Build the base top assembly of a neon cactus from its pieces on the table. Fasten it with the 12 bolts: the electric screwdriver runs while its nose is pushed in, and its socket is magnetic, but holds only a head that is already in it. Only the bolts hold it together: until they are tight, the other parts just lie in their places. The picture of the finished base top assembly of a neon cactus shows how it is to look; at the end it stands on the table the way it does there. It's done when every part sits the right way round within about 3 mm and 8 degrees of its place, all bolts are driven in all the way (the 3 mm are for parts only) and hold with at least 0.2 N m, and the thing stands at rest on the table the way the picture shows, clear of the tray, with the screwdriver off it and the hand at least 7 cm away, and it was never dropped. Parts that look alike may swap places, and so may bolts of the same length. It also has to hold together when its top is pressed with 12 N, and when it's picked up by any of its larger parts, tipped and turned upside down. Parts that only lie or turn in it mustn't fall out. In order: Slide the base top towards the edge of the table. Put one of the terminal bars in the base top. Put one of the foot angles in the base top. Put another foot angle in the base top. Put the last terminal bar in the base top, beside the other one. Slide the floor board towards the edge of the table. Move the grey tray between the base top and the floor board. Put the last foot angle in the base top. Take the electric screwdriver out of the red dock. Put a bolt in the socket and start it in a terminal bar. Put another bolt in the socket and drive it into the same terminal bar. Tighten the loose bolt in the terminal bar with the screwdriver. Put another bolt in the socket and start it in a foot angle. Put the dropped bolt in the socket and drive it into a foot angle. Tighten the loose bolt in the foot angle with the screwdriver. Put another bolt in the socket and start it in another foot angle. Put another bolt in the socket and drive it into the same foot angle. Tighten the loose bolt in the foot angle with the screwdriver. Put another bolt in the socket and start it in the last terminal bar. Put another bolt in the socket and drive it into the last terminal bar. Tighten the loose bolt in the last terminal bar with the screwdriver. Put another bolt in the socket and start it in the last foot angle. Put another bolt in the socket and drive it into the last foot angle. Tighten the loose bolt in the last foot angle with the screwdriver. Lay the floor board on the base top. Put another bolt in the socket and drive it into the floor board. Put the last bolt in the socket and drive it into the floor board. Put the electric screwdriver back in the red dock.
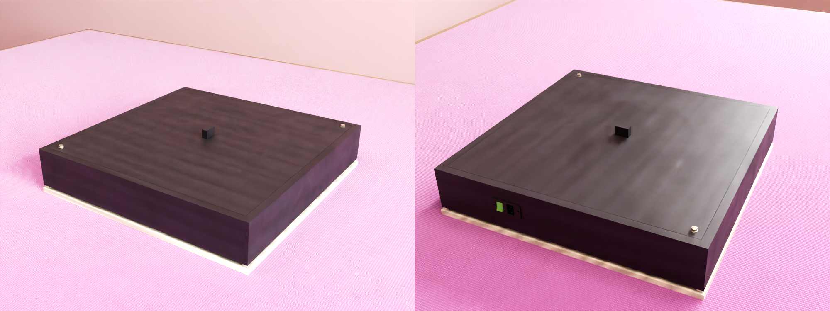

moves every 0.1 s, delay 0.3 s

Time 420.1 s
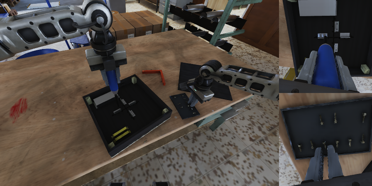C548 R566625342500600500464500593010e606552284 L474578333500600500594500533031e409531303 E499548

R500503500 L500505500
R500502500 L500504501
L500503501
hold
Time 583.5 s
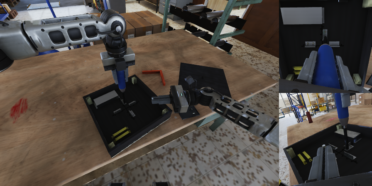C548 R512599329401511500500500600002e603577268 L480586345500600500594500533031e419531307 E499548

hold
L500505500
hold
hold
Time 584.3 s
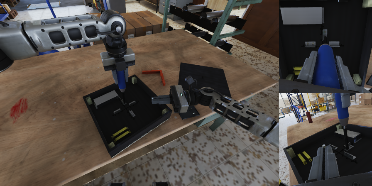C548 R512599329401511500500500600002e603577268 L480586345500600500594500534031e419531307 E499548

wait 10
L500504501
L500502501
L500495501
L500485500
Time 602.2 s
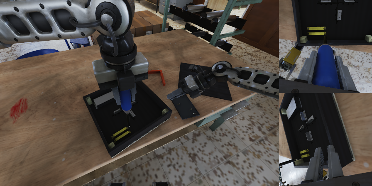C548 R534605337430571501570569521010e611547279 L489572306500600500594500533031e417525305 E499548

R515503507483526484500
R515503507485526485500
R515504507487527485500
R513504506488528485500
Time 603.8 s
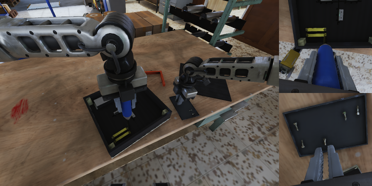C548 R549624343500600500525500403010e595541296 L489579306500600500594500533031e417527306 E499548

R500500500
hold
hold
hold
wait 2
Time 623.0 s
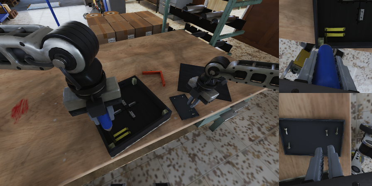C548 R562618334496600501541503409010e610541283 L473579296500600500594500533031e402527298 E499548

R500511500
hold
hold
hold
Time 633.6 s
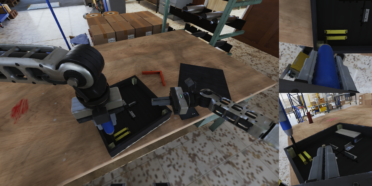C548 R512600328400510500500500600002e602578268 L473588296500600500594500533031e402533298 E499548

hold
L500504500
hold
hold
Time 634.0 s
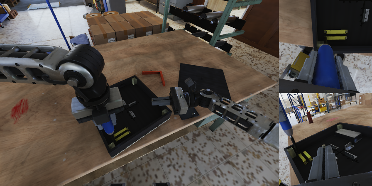C548 R512600328400510500500500600002e602577268 L473588296500600500594500533031e402533298 E499548

hold
hold
L500502500
L500498500
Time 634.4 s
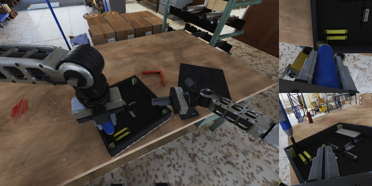C548 R512600328400510500500500600002e602577268 L473588296500600500594500533031e402533298 E499548

L500493500
L501489501
L507487505
R500500500 L515491510
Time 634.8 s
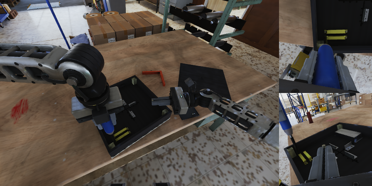C548 R512600328400510500500501600002e602577267 L473587296500600500594500533031e402532298 E499548

L521496514
L525498516
L524500516
L522502514
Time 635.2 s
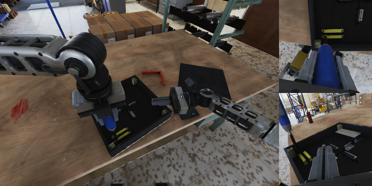C548 R512600328400510500500501600002e602577267 L479583300500600500594500533031e407531301 E499548

L515504509
L507504504
L501503502
hold
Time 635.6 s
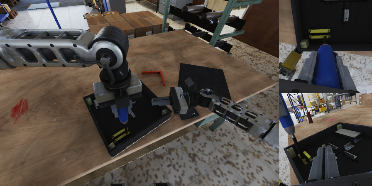C548 R512600328400510500500501600002e602577267 L488584305500600500594500533031e416531305 E499548

hold
hold
hold
hold
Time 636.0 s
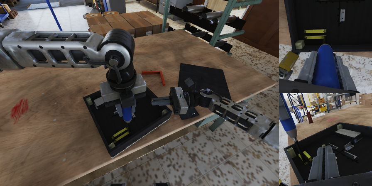C548 R512600328400510500500501600002e602577267 L488585306500600500594500533031e416532306 E499548

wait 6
L500500500
L500502500
L500505499
L500506499
L500505500
L500505500
hold
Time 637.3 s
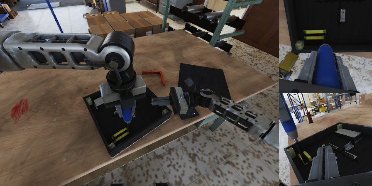C548 R512600328400510500500500600002e602577268 L488587306500600500594500533031e416532306 E499548

hold
hold
hold
L500504500
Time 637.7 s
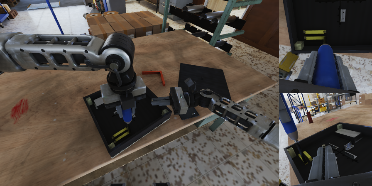C548 R512601328400510500500500600002e602577268 L488587306500600500594500533031e416533306 E499548

hold
L500504500
L500504499
hold
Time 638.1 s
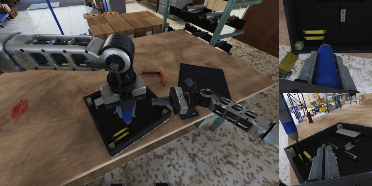C548 R512600328400510500500500600002e602577268 L488587306500600500594500533031e416533306 E499548

L500504499
L500504500
hold
L500505500
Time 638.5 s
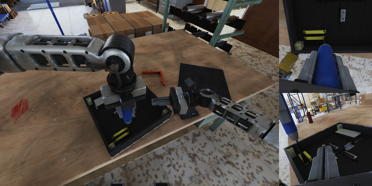C548 R512600328400510500500500600002e602577268 L488588306500600500594500533031e416533306 E499548

hold
hold
hold
hold
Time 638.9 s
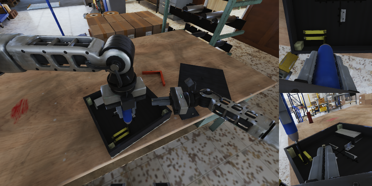C548 R512600328400510500500500600002e602577268 L488588306500600500594500533031e416533306 E499548

L500505499
hold
hold
L500505500
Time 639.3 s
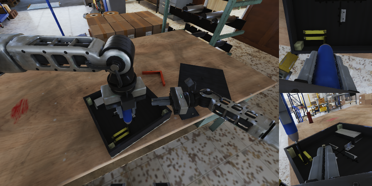C548 R512600328400510500500500600002e602577268 L488588306500600500594500533031e416533306 E499548

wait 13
L500503500
L500500500
L500492500
L500482500
L500469500
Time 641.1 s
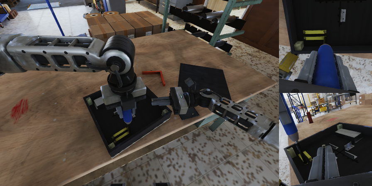C548 R512600328400510500500500600002e602577268 L488587306500600500594500533031e416533306 E499548

L500460500
L500457500
L500456500
L502459502
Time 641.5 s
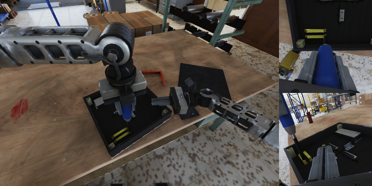C548 R512600328400510500500500600002e602577268 L488576306500600500594500533031e416527306 E499548

L506464505e509476499
L513474513e514475500
L520484521
L525492528
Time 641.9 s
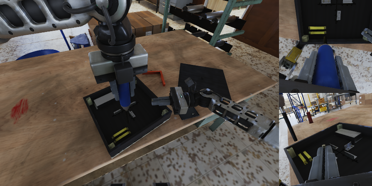C548 R512600328400510500500500600002e602577268 L489561307500600500594500533031e419518305 E499548

L528497531
L529499532
L528500530
L522500524
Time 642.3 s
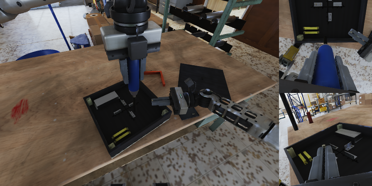C548 R512601328400510500500501600002e602578267 L499555318499600499594501533031e430514307 E499548

L515500516
L507499508
L502499503
hold
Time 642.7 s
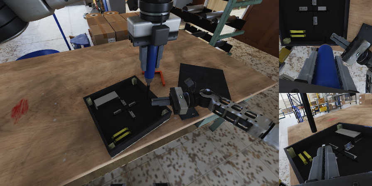C548 R512601328400510500500501600002e602578267 L508555327499600500594501533031e441514308 E499548

hold
hold
hold
hold
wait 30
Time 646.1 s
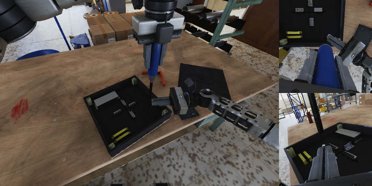C548 R512601328400510500500501600002e602578267 L510555328500600500594500533031e442514308 E499548

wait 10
L500500500
L502502500
L504505500
L507507500
L507509500
L505508500
L502506500
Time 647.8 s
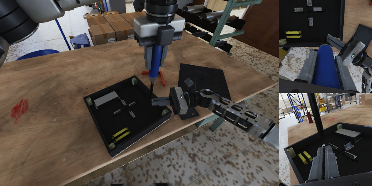C548 R512601328400510500500501600002e602578267 L512558328500600500594500533031e443515308 E499548

L501505500
R500499500 L500505500
L500506500
L500507499
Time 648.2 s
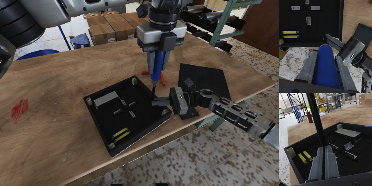C548 R512601328401510500500501600002e602578267 L513560328500600500594500533031e444516309 E499548

L500506499
hold
hold
L500501500
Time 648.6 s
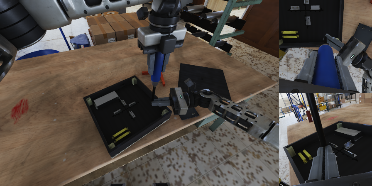C548 R512601328401511500500501600001e602577267 L513562328499600500594501534031e444517309 E499548

L500499499
L500499499
L500500499
hold
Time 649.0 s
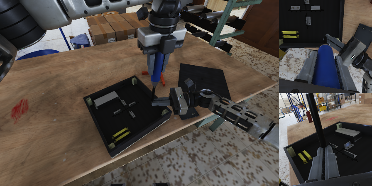C548 R512601328401511500500501600002e602577267 L513561328499600500594501534031e444517309 E499548

hold
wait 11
R500499500501500500514
R500499500501500500508
R500501500500500500500
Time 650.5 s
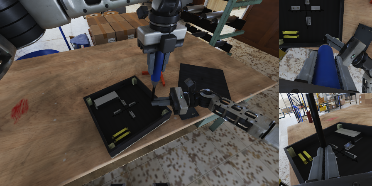C548 R512601328401510500500501600002e602577268 L513561328499600500594500533031e444516309 E499548

hold
R501501500 L500497500
R505501500 L500494500499500500500
R510501501500500498497 L497490499
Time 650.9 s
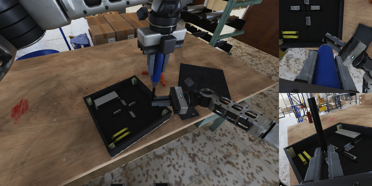C548 R512600328401510500500500600010e602577268 L513561328500600501594500533031e444517309 E499548

R517502505500500492500 L488488499
R521505509501500484504 L478487498
R523511514501500476500 L468492497
R492497496500500507500 L509503501
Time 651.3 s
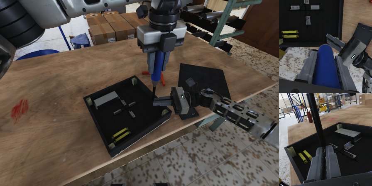C548 R515601328401512500500500600005e604575268 L512559328500600500594500533031e442515308 E499548

R482491490499500518500
L517503500
hold
hold
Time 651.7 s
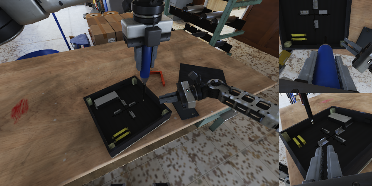C548 R517602329402518499499500600008e605575267 L510558328500600499594500533031e443516309 E499548

hold
hold
hold
hold
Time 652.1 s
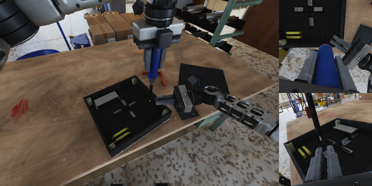C548 R516601329401516500500500600008e605575268 L510558328500600500594500533031e442515308 E499548

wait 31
R501501501500500499500 L500498500
R504502504500500494500 L500494499
R509505508501500488500 L497490499
R515509513501500480500 L489487498
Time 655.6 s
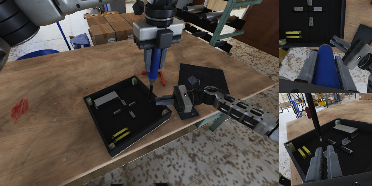C548 R516601329401516500500500600008e605575268 L510558328500600500594500533031e442515308 E499548

R521513517501500472500 L479488497
R525514519501499468500 L468492497
R527514520501499467500 L463498497
R528514522501500466500 L468507497
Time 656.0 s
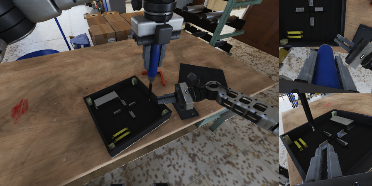C548 R522605334409543500500499600008e607567273 L506554327500600500594500533031e438513308 E499548

R528514523501500466500 L478516498500500500500
R530513522501499466500 L489523500
R530511522501499466500 L496526501
R530510522501499467500 L499528500
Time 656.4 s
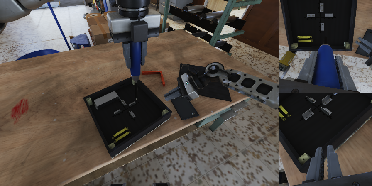C548 R533610342435576500499499600008e605556283 L494555327500600500594500533031e425516307 E499548

R528512520501499469500 L499530499
R523519515501499475500 L499530499
R515525510501499483500 L500527499
R508525504500500491500 L500519500
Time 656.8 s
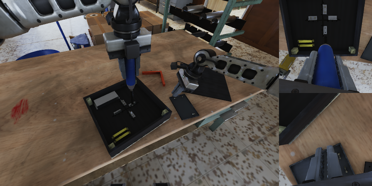C548 R546615351478598499497500600008e596549294 L492567327500600500594500533031e423523307 E499548

R502520501 L500511500
R500511499 L500505500
hold
R500500500501500500500
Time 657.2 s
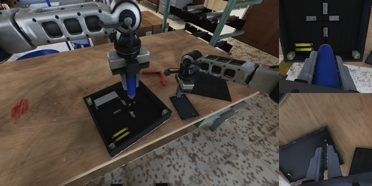C548 R552625355500600499497501600008e590552297 L491578326500600500594500533031e422527307 E499548

hold
hold
hold
hold
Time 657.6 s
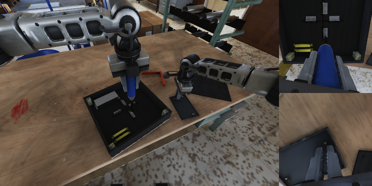C548 R551626355500600500496500600008e590552297 L491578327500600500594500533031e422528307 E499548

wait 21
R500500500500498500500
R500500501500493500500 L500502500
R500502501500488500500 L500505500
R501504501500486500500 L501508500
R501506501500488500500 L502510500
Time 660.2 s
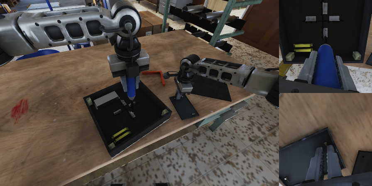C548 R551626355500600500492500600008e590552297 L491579327500600500594500533031e422528307 E499548

R500506501500493500500 L502509500
R500505500 L501507500
R500504500 L500505500
R500503500500500500500 L500504500
